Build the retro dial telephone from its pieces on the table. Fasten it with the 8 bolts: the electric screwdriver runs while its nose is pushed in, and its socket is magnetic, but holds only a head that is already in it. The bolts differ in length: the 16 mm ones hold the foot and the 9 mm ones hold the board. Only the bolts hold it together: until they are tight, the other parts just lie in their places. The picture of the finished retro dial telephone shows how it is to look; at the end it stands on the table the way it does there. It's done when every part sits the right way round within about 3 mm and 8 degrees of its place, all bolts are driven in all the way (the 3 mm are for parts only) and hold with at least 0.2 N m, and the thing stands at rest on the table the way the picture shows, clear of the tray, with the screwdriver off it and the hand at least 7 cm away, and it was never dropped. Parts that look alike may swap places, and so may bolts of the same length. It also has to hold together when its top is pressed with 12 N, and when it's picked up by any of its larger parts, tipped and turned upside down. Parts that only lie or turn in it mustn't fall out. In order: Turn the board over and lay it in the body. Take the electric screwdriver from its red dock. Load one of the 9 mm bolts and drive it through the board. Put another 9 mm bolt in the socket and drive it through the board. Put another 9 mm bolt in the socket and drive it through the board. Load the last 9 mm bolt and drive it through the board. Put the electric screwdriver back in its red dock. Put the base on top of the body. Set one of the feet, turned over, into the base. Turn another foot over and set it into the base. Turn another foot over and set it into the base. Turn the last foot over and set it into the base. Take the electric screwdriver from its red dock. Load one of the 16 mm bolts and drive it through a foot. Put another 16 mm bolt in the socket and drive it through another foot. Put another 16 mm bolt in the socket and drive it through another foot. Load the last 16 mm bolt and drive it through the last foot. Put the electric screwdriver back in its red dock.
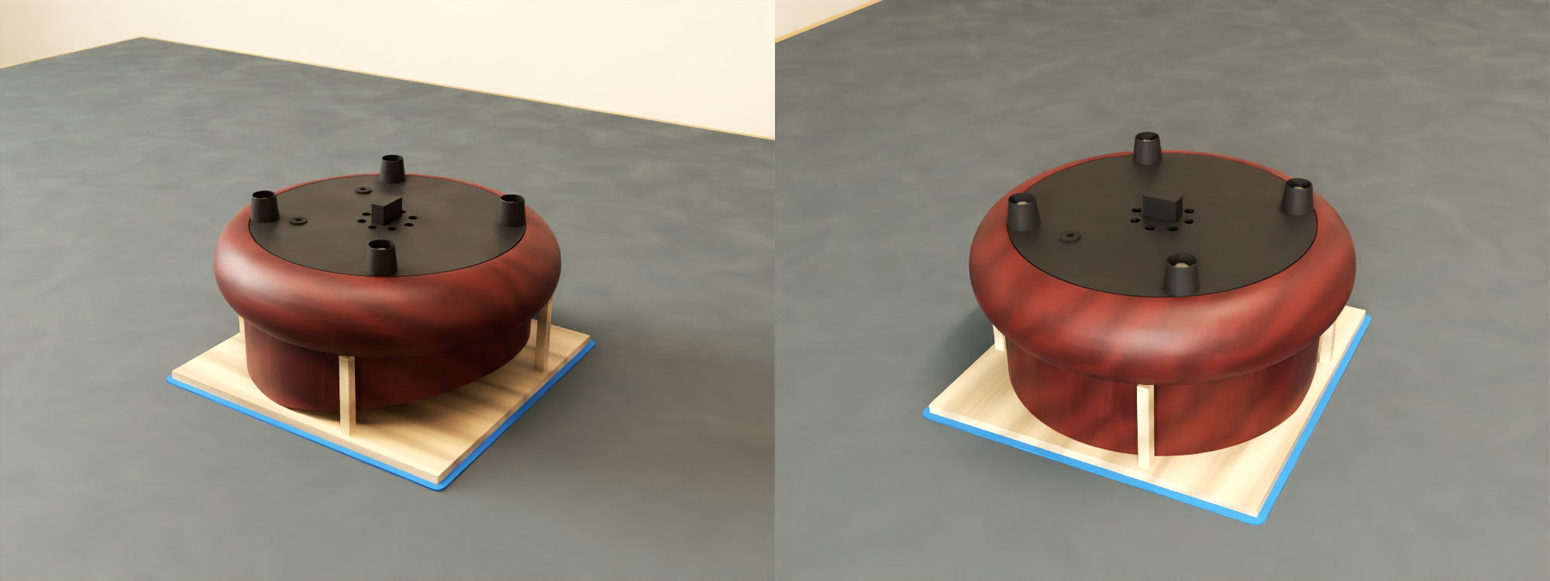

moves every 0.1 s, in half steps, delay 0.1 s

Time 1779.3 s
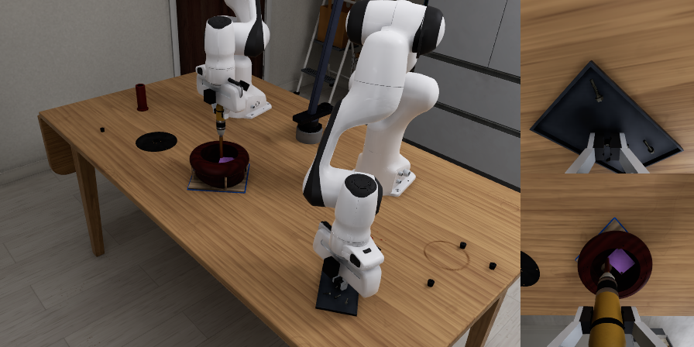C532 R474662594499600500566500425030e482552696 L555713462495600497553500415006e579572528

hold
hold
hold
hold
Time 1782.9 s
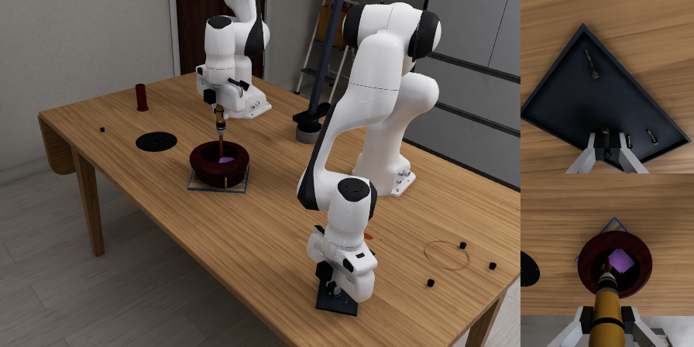C532 R474662594499600500566500425030e482552696 L551714459495600497553500415002e577574526

hold
hold
hold
hold
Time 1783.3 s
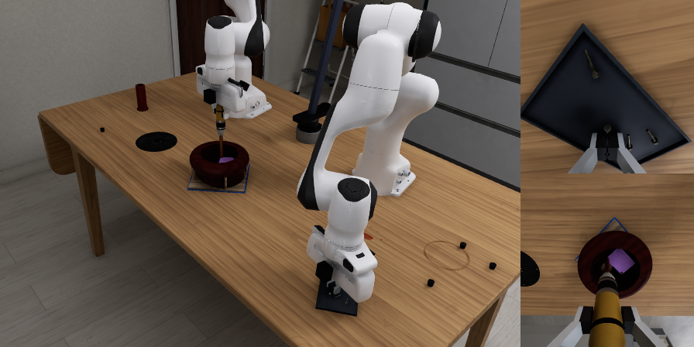C532 R474662594499600500566500425030e482552696 L551714459495600497553500415002e577574526

R501512502
hold
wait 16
R500510503
hold
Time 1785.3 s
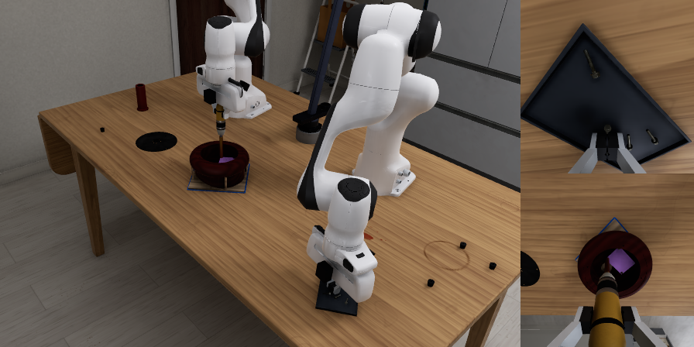C532 R474662594499600500566500425030e482552696 L551714459495600497553500415002e577574526

hold
R500510500
hold
hold
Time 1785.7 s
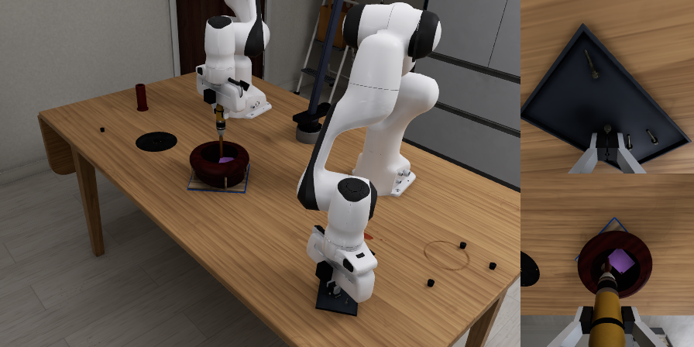C532 R474662594499600499566500425030e482552696 L551714459495600497553500415002e577574526

hold
hold
hold
hold
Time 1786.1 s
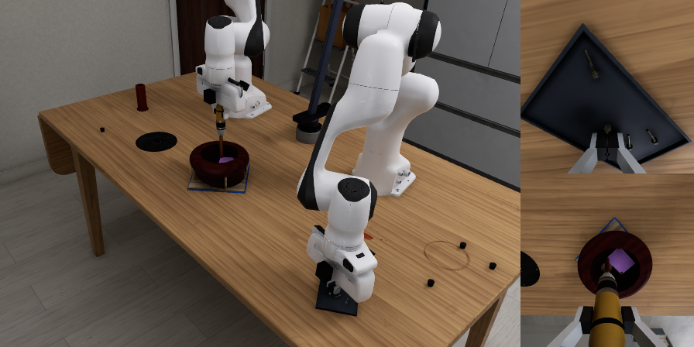C532 R474662594499600500566500425030e482552696 L551714459495600497553500415002e577574526

hold
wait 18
L498488501
L496472505
L490456520504494502500
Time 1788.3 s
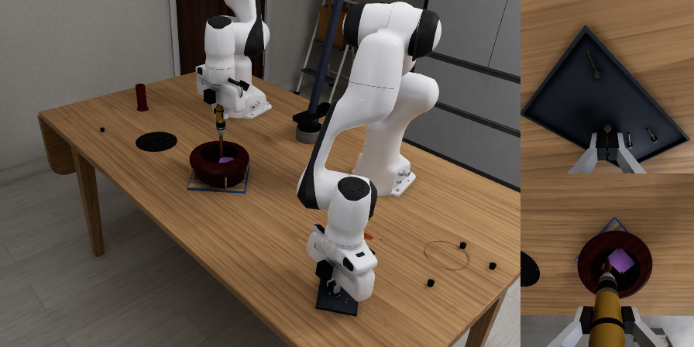C532 R474662594499600500566500425030e482552696 L551712459495600497553500415002e578574527

L483452538509486506500
L472450556520472513500
L466450571533456518500
L461450582542448519500
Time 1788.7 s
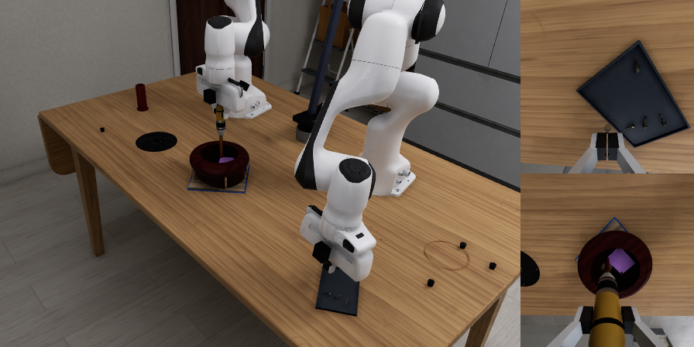C532 R474662594499600500566500425030e482552696 L546702468488599505565511425002e581566535

L456452585546446518500
L457458590549446516500
L455460591552448513500
L455464594556450508500
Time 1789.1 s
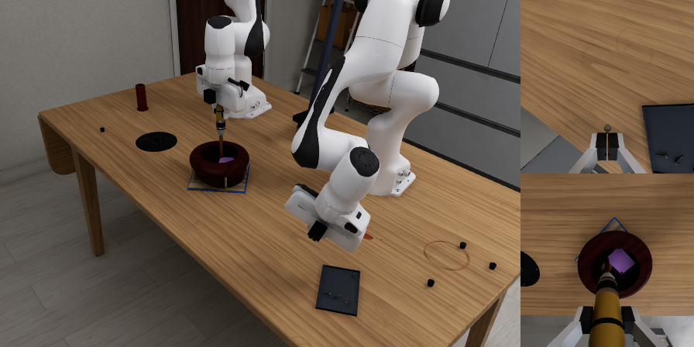C532 R474662594499600500566500425030e482552696 L538693486470591528585539464002e585560544

L452468593558454507500
L452472593560456503500
L452472593563458500500
L451474594563460498500
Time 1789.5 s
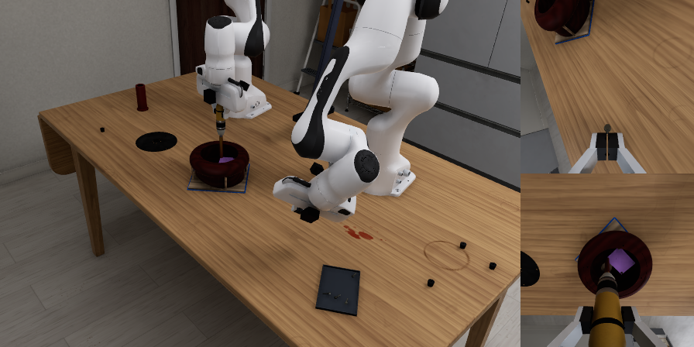C532 R474662594499600500566500425030e482552696 L528686506454574549588546513002e586557549

L452476596565464496500
L451478594568468494500
L450480590568472491500
L451484584564478492500
